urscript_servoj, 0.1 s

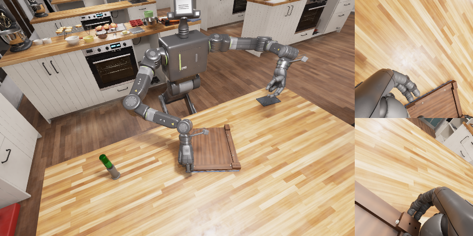R joints 64 42 -76 86 34 -72 75, 584 -267 43, -1 0 -100, 91 -41 -1, 30, tips 15 24 124, 24 69 126, 6 68 125, -10 43 56, -22 41 51. L joints 77 69 -63 97 -74 70 -73, 507 264 281, 11 -93 -34, -36 -36 86, 33, tips 15 -23 124, 24 -71 125, 6 -70 125, -10 -40 66, -22 -40 60. Torso joints 282. Base. Camera 1013 -469 850, -68 25 -69, 41 91 -7
servoj([1.1195, 0.7304, -1.3214, 1.5023, 0.5944, -1.2499, 1.3098]) # right
rq_move(176) # right
set_thumb([0.015, 0.024, 0.124]) # right
set_index([0.024, 0.069, 0.126]) # right
set_middle([0.006, 0.068, 0.125]) # right
set_ring([-0.010, 0.043, 0.056]) # right
set_little([-0.022, 0.041, 0.051]) # right
servoj([1.3368, 1.1972, -1.1077, 1.6894, -1.2849, 1.2253, -1.2735]) # left
rq_move(168) # left
set_thumb([0.015, -0.023, 0.124]) # left
set_index([0.024, -0.071, 0.125]) # left
set_middle([0.006, -0.070, 0.125]) # left
set_ring([-0.010, -0.040, 0.066]) # left
set_little([-0.022, -0.040, 0.060]) # left
set_torso([0.282])
set_base([0.000, 0.000, 0.0000])

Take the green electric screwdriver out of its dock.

rq_move(141) # right
set_thumb([0.015, 0.017, 0.124]) # right
set_index([0.024, 0.076, 0.125]) # right
set_middle([0.006, 0.076, 0.126]) # right
set_ring([-0.010, 0.042, 0.061]) # right
set_little([-0.022, 0.040, 0.055]) # right
servoj([1.3372, 1.1972, -1.1079, 1.6899, -1.2858, 1.2256, -1.2725]) # left
set_base([0.000, 0.000, 0.0002])
